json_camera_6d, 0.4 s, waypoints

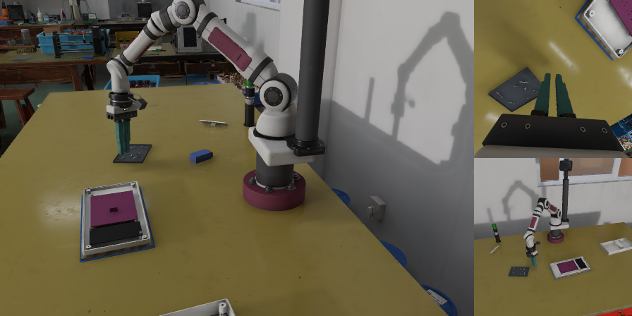R -344 -27 1218, -5 94 34, -62 24 -75, 10. Camera 1303, 0 -91 -41
{"arm": {"position": [-0.344, -0.027, 1.218], "rotation": [0.784, 0.246, -0.569, -0.618, 0.235, -0.750], "gripper": 0.010}}

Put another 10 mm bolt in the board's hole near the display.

{"arm": {"position": [-0.336, -0.034, 1.274], "rotation": [0.997, 0.082, -0.009, -0.035, 0.333, -0.942], "gripper": 0.010}}
